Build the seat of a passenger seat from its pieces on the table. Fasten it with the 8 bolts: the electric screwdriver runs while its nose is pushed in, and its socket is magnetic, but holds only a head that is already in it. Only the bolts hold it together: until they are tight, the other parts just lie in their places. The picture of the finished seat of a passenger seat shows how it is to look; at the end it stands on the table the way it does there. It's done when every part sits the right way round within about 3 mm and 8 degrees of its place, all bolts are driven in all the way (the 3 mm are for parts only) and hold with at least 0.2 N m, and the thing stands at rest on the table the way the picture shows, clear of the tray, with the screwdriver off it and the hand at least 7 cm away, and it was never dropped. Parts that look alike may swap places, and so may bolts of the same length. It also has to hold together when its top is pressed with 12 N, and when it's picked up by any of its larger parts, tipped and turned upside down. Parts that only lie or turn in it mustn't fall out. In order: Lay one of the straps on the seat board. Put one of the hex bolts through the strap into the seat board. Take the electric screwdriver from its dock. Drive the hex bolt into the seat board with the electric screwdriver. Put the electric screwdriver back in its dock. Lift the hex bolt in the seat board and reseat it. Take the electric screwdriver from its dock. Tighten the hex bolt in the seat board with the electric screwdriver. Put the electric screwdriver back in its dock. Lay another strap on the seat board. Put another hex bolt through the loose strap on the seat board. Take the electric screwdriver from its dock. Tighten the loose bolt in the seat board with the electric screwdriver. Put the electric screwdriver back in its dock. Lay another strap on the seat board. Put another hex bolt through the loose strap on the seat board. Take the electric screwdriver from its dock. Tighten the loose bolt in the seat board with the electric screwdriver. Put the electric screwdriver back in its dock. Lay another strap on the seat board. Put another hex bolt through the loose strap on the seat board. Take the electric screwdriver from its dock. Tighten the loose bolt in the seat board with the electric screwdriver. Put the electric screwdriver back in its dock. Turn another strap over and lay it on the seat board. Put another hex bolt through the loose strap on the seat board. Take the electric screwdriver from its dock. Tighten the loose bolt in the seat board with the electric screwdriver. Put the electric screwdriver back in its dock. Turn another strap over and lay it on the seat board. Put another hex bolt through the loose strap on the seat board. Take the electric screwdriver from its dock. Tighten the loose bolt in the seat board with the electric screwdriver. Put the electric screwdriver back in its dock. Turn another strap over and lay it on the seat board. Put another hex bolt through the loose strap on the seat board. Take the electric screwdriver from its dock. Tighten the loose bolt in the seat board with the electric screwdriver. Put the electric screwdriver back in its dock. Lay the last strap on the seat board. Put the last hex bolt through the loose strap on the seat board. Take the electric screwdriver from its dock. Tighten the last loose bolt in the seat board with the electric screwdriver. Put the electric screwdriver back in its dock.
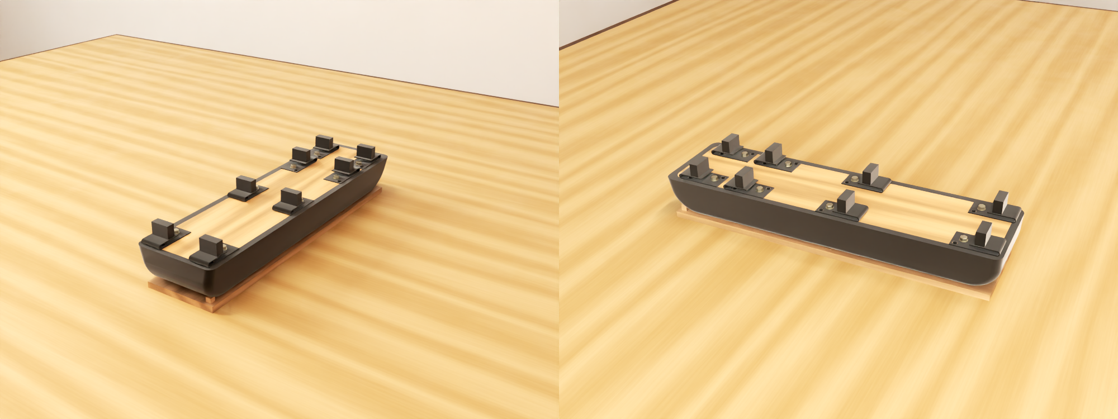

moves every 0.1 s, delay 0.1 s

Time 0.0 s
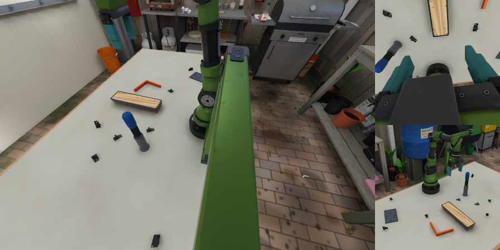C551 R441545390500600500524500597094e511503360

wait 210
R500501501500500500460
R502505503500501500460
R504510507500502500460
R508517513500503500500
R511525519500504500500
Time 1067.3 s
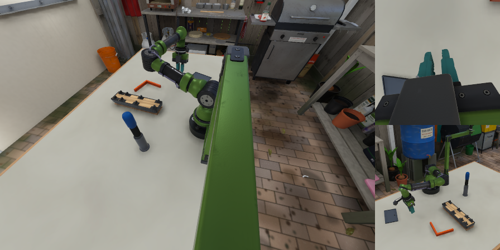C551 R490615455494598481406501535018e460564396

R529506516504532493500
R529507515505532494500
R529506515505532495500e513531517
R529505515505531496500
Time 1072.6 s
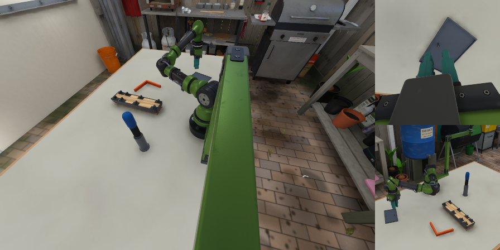C551 R517610469501600500486500599018e472579412

Re497478495
Re498483496
hold
hold
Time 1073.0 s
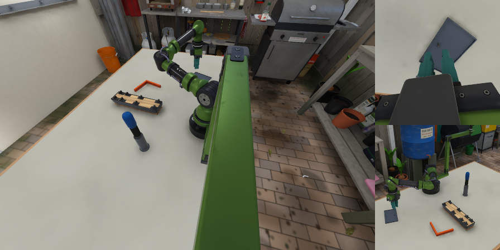C551 R517610469500600500486500599018e470570410

hold
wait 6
R500501500500499500496
R501502499500497500500
R502504499500492500500e500506501
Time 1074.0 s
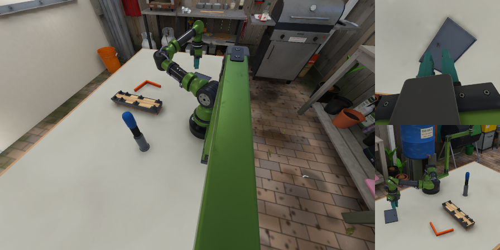C551 R517610469501600500484500599018e470570410

R502506499500486500506
R503509499500480500500e500503500
R503511498500475500500
R503513498500471500500
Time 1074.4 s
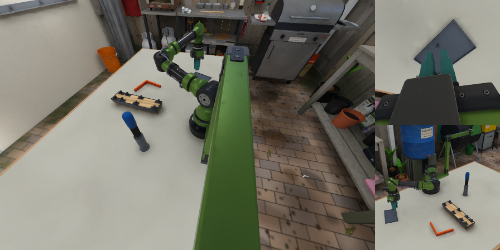C551 R518613469500600500461500592014e470571410

R503514498500469500500
R504514498500469500500
R504513498500469500500
R504512498500471500500
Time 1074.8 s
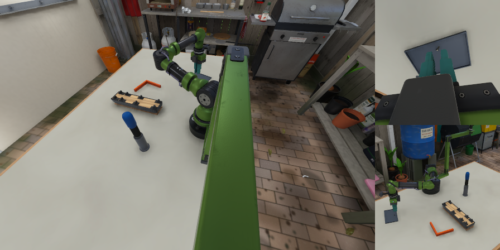C551 R520619468500600500424500565014e469569409

R503512498500474500500
R502511498500479500500
R502509499500485500500
R502508500500489500500
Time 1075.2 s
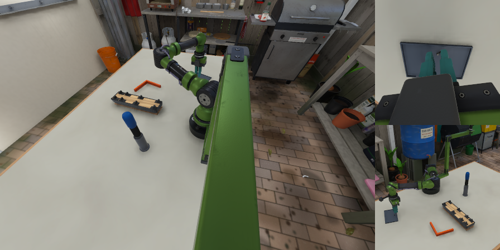C551 R521624467500600500406500534014e470567409

R502508500500493500500
R501508500500496500500
R500509499500497500500
R500508499
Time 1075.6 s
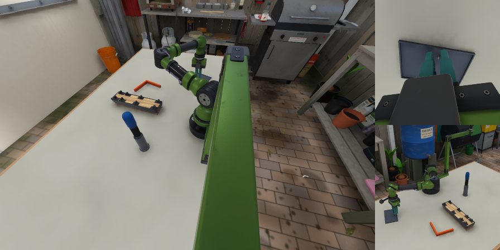C551 R522628467500600500403500524014e470567409

R499507500
R499505500500500500496
R500503500
R500501500500500499496
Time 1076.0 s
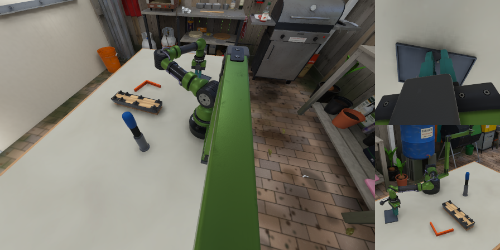C551 R521630467500600500403500523014e470569409

R500500500500500499504
R500499500500500500504
hold
R500500500
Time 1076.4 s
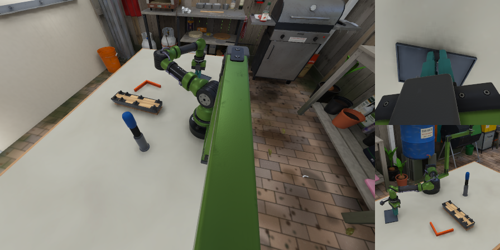C551 R521630467500600500403500523009e469569409

R500500500500500500504
R500500500500500500504
R500500500500500500490
hold
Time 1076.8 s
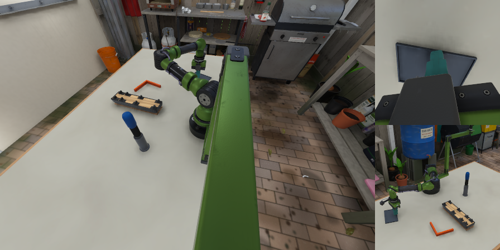C551 R521630467500600500403500523000e469569409

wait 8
R500500500500500500514
hold
hold
hold
hold
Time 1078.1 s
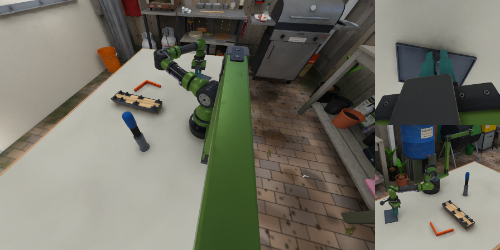C551 R521630467500600500403500523014e469569409

hold
R500498500
R500495500
R500490500500498500500
R501486501500494500500
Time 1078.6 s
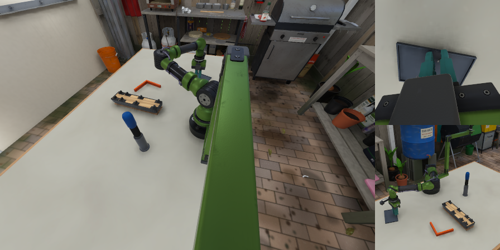C551 R521629467500600500403500523014e469568409

R502484502501488501500
R503484503500481501500
R503484504500475501500
R503485505501470502500
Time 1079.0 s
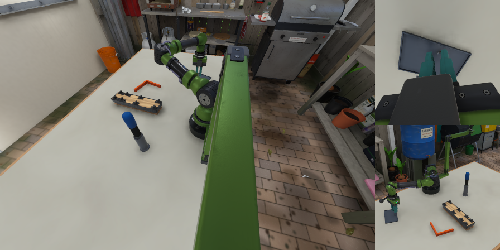C551 R522622468499600500400499501014e473559409

R505486505501468502504
R505487505501468501500
R504488504501469501500
R505489503501469501500
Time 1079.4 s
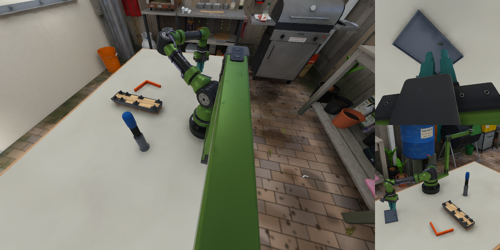C551 R524616470497600500408497460014e477550410

R505489504501468502500e514482501
R505488504502468502500
R505489505502468502500
R506490505502469501500
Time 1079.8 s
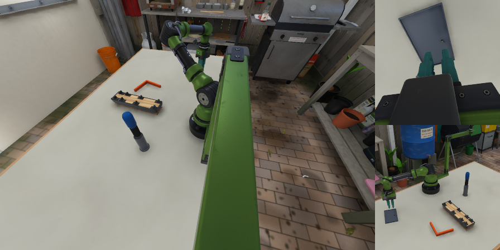C551 R526611471494600500438497422018e483542410

R505490505502470501500
R503492505502472501500
R503494505502476501500
R503497503501482501500
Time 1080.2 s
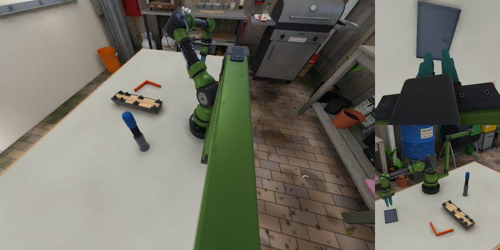C551 R528607473493600500478499402018e491535410

R502501501501488501500
R501504501
R500504500500499500500
R500502500
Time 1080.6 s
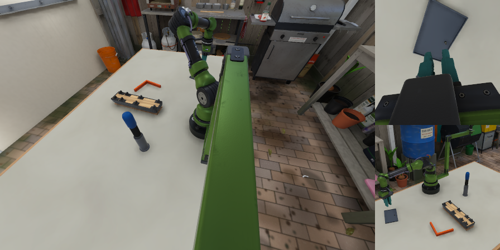C551 R529607474491600500498500400018e494534410

R500501500500500500500
hold
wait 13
R499499500500500501500
R499498499500499502500
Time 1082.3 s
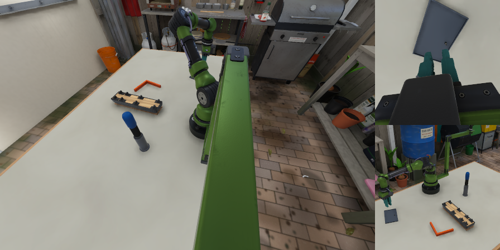C551 R529608474492600500498500400018e494534410

R498496498500499505500
R495493496500499509500
R494490495500498512500
R494489494500498513500
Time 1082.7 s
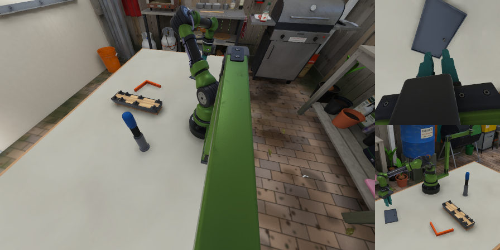C551 R527606473481598500499500400018e498530410

R495490494500498512500
R497493496500499508500
R499496498500500505500
R499499499
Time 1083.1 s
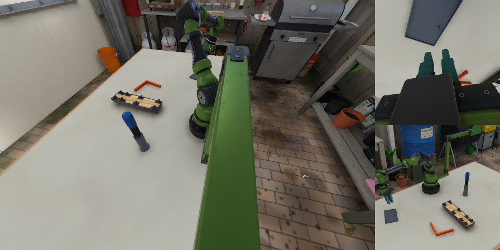C551 R526602471467595500502500400018e503527409

hold
hold
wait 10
R499500499500499500500
R497500496500498500500e495500498
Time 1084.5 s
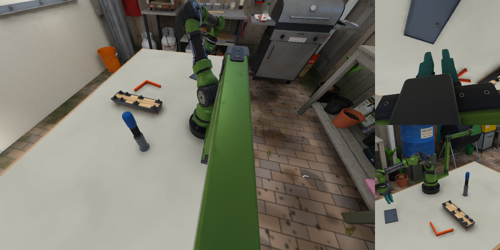C551 R526602471466594500502500400018e503527409

R492499492500497500500
R485498486500494499500
R479497479500492499500
R472497473500489499500
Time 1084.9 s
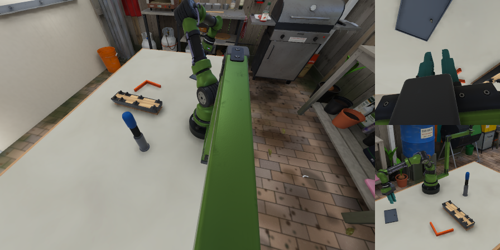C551 R521601466467594498509500400018e500526406

R466497468500487499500
R463496465500485499500
R462496463500485499500
R462496462499485499500
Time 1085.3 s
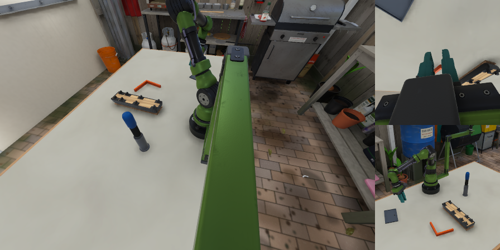C551 R506600452469595492528501404018e495518393

R463498462499485499500
R463500463499485500500e498489468
R462502463499485501500
R462503464499485501500
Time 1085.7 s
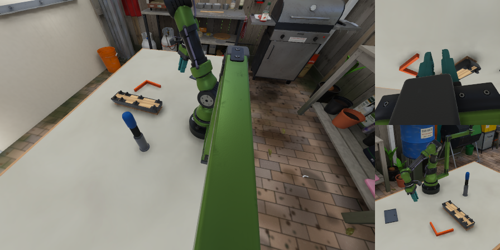C551 R489599436473595485549500413018e493511377

R463504465499485500500
R463504465499486500500
R465504466499487501500
R470503471499489502500
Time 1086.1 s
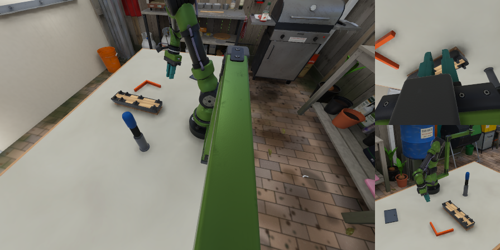C551 R473601421477595478567500426018e494508367

R477502478499492501500
R485501485499495501500
R492501492499497501500
hold
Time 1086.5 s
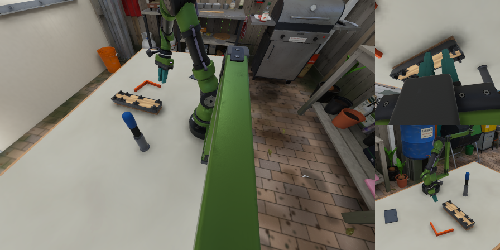C551 R464602412478594475575500433018e495507363

hold
hold
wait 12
R499500500
R496499501500499500500
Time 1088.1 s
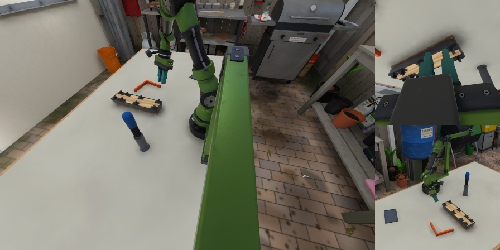C551 R464602412478594474575500434018e495508363

R490499503
R483499506500498500500
R475499509500497500500
R467499512500497500500
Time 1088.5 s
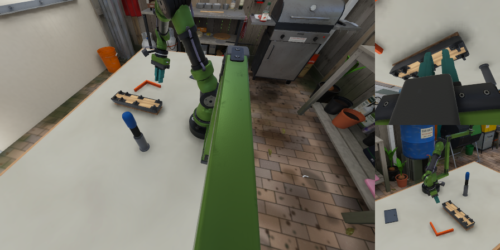C551 R458602414478594474577500436018e491509364

R463500513500497500500
R462501513500496500500e473519509
R464501512500496501500
R469501510500497501500
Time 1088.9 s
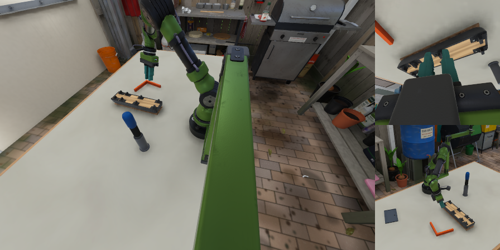C551 R442602420480594472580499440018e480516368

R476502508
R485502506501499500500
R491501503
hold
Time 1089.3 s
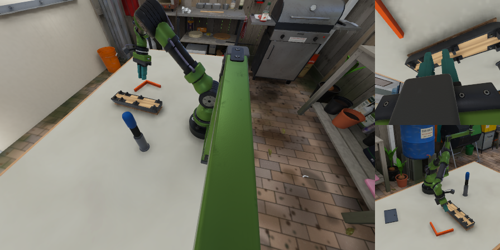C551 R433602423481594472582500443018e473523372

hold
hold
hold
R500500501
hold
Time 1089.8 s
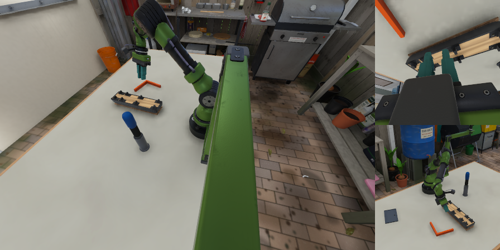C551 R433602423481594472582500443018e473523372

hold
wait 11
R497499500
R494498501500499500500
R487498504
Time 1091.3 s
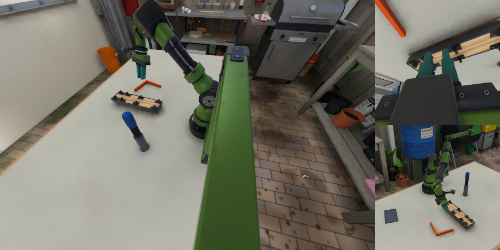C551 R431602423481594472582500443018e473523372

R480498507500499500500
R472499509500498500500
R466499512500498500500
R462498513500498501500
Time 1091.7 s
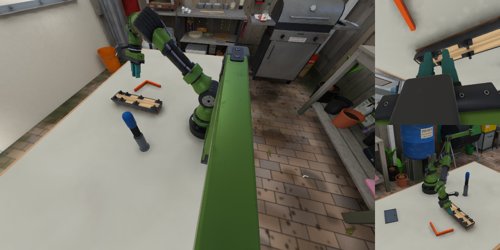C551 R422601427482594472583499445018e470528376

R460499514500498501500
R464501513500498500500
R471502511
R480503507500499501500
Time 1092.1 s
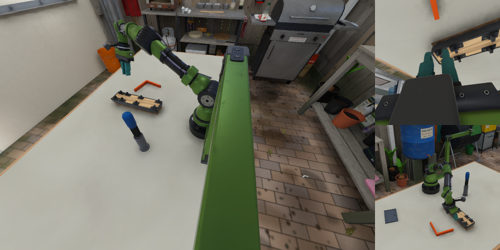C551 R406601432483594471585499447018e464541386

R488502504
R494501501
hold
hold
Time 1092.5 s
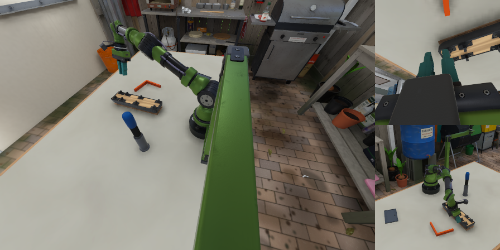C551 R402602434483594471585499448018e463549392

hold
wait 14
R502500498
R504500494500499500500
R508499488500497500500
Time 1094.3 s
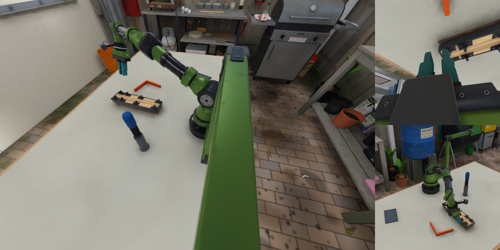C551 R402602433482594471585500448018e463548391

R512498482500496500500
R518498474501495500500e502472468
R523498466501494500500
R526497461500493499500
